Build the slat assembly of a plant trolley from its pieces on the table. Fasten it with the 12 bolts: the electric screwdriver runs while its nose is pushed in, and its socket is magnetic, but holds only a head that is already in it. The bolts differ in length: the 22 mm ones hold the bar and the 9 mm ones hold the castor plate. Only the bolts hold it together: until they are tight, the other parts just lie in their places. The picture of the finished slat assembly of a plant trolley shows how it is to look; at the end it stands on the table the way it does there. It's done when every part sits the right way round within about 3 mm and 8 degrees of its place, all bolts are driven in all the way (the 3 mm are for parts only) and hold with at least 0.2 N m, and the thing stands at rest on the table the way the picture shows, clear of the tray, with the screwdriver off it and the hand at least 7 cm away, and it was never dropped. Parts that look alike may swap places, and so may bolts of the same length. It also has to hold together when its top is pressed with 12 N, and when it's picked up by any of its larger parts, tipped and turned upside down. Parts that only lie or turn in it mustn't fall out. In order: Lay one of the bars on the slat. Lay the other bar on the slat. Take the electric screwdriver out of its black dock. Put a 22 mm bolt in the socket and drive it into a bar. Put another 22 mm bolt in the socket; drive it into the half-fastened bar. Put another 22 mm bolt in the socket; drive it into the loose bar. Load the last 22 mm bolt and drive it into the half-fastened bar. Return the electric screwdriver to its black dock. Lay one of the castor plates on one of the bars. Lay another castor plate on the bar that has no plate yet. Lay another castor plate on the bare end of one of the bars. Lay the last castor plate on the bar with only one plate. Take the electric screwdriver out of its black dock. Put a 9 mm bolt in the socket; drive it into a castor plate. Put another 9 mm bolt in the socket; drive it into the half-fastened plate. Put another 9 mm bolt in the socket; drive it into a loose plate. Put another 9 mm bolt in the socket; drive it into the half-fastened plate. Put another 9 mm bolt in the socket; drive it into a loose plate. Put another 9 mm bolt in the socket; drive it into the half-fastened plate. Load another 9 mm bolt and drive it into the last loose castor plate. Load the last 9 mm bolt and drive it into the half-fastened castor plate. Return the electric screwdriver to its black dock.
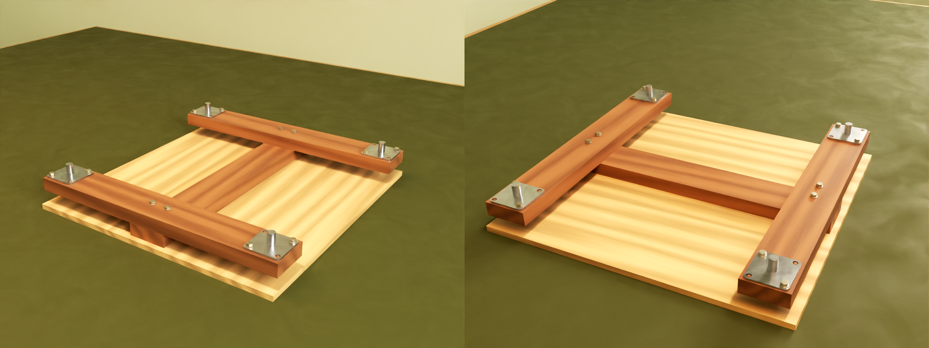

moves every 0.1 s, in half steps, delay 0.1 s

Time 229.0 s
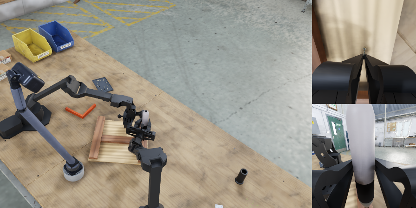C543 R515788522526500597596506474032 L490834542500600499502501600002

hold
R506516497
hold
R506516497
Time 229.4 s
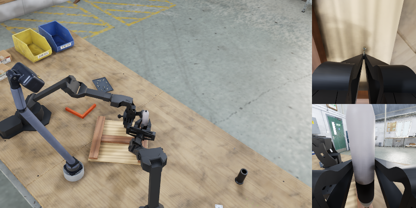C543 R515788522526500597596506474032 L490834542500600499502501600002

hold
hold
R504514499
hold
